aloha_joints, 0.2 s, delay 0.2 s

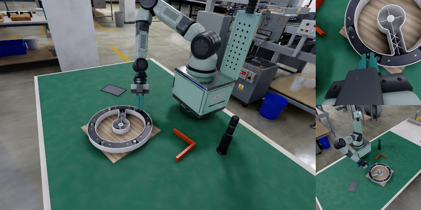R joints 68 62 37 132 -34 3 -73, 322 -103 58, 24 48 -85, 88 -47 -1, 11. Camera 659 572 616, -45 -68 -58, -85 52 6
[1.186, 1.088, 0.644, 2.308, -0.589, 0.056, -1.277, 0.12]

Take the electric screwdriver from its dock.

[1.185, 1.083, 0.647, 2.312, -0.586, 0.056, -1.275, 0.12]
